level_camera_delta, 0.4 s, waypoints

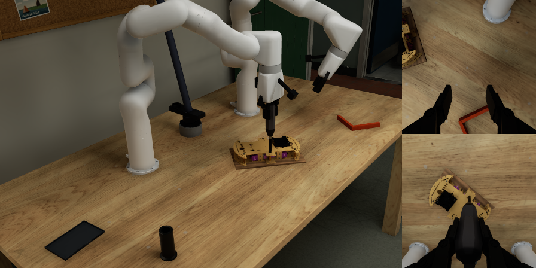R 213 600 1401, 2 100 1, -71 2 -71, 33. L 461 625 1711, -44 89 10, 23 0 97, 60. Camera 815, -3 44 90, 100 6 0

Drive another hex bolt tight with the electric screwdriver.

R498507500501500501467 L500500500
